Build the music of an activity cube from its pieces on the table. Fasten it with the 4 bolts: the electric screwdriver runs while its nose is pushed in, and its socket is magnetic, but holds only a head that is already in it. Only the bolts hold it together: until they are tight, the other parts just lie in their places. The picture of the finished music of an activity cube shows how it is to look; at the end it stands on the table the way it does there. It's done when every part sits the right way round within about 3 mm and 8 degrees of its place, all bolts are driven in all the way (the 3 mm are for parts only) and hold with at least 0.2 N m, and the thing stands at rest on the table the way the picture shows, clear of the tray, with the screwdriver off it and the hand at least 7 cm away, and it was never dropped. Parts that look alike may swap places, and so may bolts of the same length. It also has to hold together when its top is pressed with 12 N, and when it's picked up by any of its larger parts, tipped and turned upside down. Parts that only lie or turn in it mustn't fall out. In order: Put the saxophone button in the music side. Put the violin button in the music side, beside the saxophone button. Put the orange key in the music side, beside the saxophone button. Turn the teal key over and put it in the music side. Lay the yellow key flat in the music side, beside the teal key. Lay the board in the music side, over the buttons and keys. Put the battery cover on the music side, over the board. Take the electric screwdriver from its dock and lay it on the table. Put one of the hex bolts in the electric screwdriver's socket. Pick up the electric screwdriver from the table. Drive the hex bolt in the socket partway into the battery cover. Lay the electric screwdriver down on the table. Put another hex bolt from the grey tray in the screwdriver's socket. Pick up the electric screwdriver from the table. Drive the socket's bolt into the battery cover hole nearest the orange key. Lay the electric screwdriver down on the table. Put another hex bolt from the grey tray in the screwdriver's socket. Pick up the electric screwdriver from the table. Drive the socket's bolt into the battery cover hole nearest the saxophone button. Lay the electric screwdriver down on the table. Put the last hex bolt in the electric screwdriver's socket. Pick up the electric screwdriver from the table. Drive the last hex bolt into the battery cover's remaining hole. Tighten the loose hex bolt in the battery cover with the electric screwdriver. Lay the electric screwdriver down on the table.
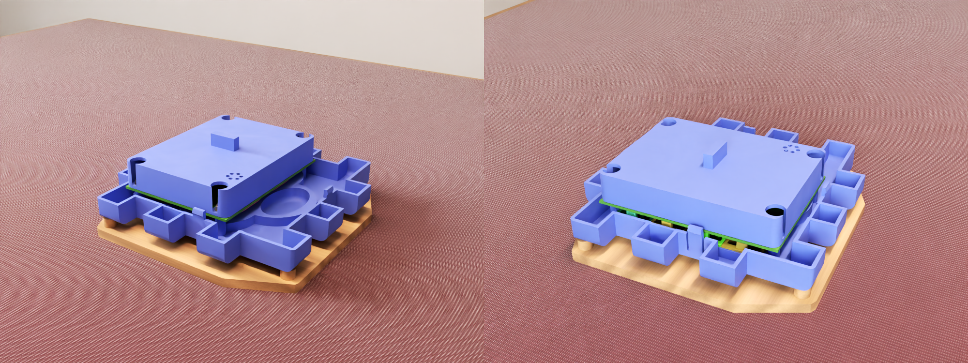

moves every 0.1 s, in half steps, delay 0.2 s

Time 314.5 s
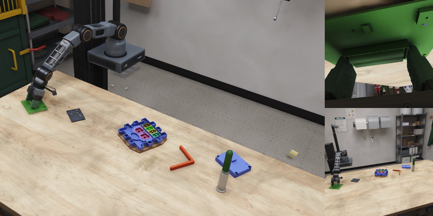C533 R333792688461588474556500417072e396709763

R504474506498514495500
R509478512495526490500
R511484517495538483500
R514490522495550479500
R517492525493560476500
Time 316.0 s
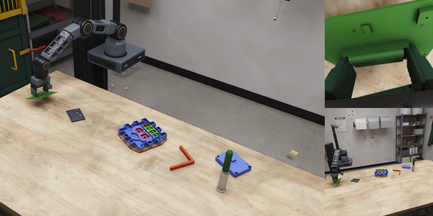C533 R343782703485599501436491424072e396700766

R520494526507564487500
R518494526508564488500
R518492526510562489500
R518492526512562489500
R518492526516562491500
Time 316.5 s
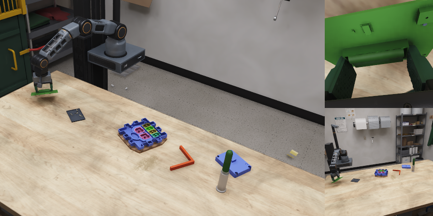C533 R348780710501599511404504474072e395699767

R517490525518560491500
R517492525517560493500
R518492526519560494500
R520492526521560495500
R519492524524558493500
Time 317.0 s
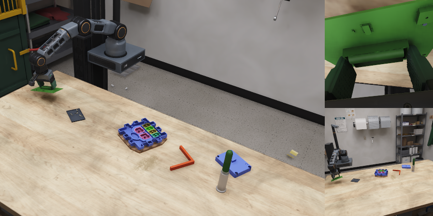C533 R352778717518596520406511532072e393699769

R517492523523552495500
R514492520520546497500
R511492517516536497500
R509494512511524498500
R504498506507512498500
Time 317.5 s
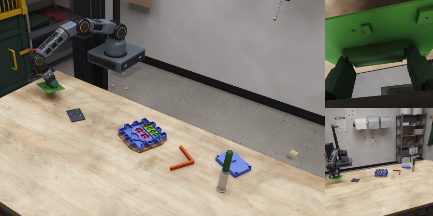C533 R357776723534591525435503576072e391699770

hold
hold
R500500500500500500500
hold
hold
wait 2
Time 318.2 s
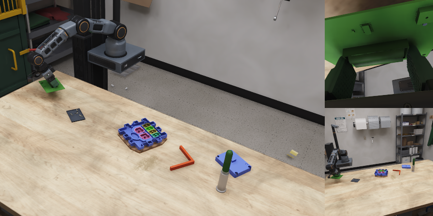C533 R358775725538588527444499583072e391699771

hold
B503500500
B509500500
B516500500
B522500500
B529500500
R500498500 B535500501
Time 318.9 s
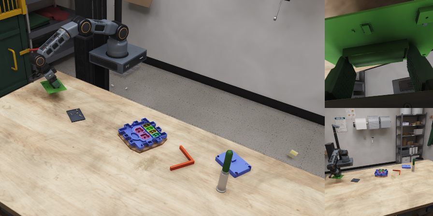C533 R363775722539588526444500583072e394699769

B541500501
B547500501
B552500500
B556500500
B561500500
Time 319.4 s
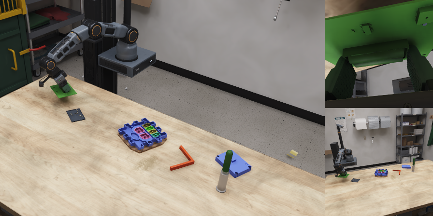C533 R381775711538588527444500583072e411699758

B565500501
R503500499 B568500501
B570500501
B572500501
B572500501
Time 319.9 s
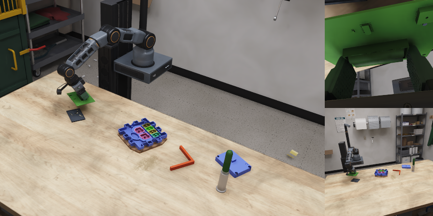C533 R411775693538588527444500583072e440699741

B574500500
B573500500
B573500501
B571500501
B569500501
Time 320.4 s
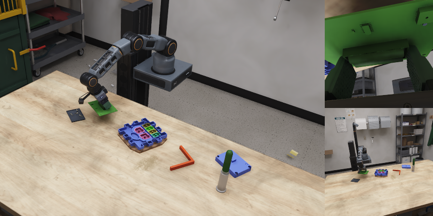C533 R442775675538588527444499583072e474699721

B566500501
B562500501
B558500500
B555500500
B549500500
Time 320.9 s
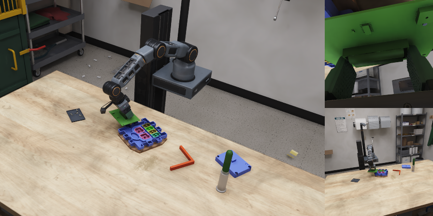C533 R476775655538588527443499582072e505699702

B544500500
B538500500
B532500501
B525500501
B519500500
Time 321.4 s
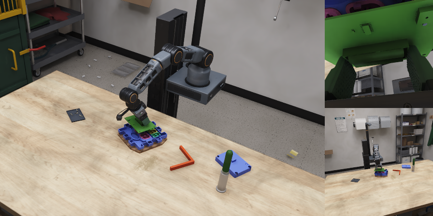C533 R497775642538588527443499582072e528699689

B512500500
hold
hold
hold
hold
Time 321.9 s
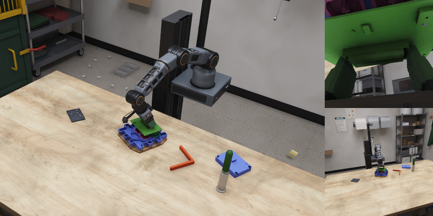C533 R504775639538588527443499582072e535699685

hold
hold
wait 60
R500502500
R500506500
R503514499
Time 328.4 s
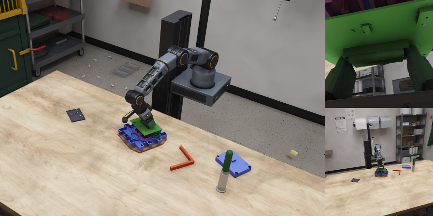C533 R503775639538588527443499582072e535699685

R503520499498500499500
R503524499
R500524500
R501520498
R500516500
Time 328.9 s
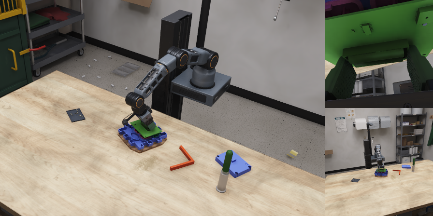C533 R504780639539588526443500582072e535701684

R502512501
R500508500
R500506500
hold
hold
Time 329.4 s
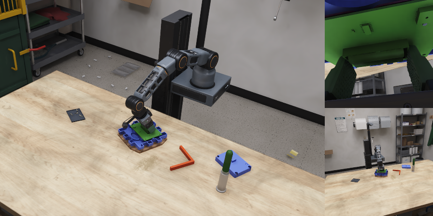C533 R504784638538588526443500582072e534703684

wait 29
R500500500501500498514
R500500500501500498508
hold
hold
hold
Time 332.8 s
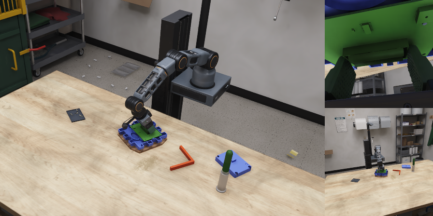C533 R504784638539588526443500582078e534704684

hold
hold
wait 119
R500496500
R502490501
R502480501
